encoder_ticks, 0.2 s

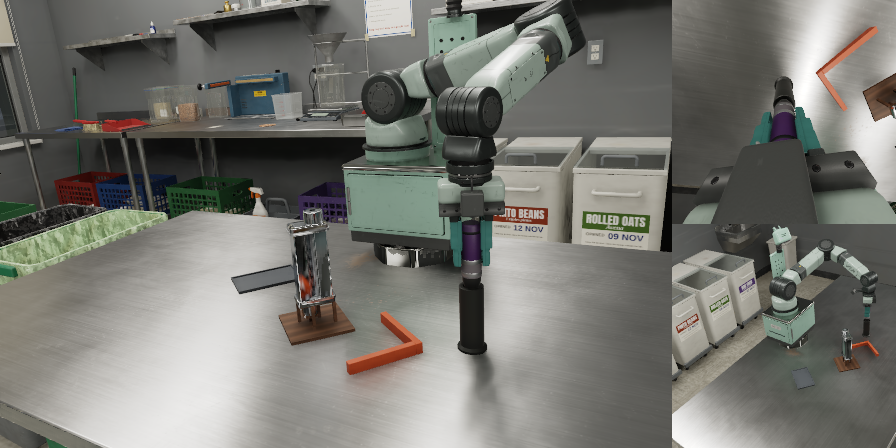R joints -84 72 -74 105 -105 -71 142, 380 261 162, 0 0 -100, 36 -93 0, 32. Camera 1164 505 480, -81 -50 -29, -50 86 -9
1097,2866,1206,3245,859,1244,3666,32

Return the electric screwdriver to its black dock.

1098,2868,1210,3246,863,1247,3665,22
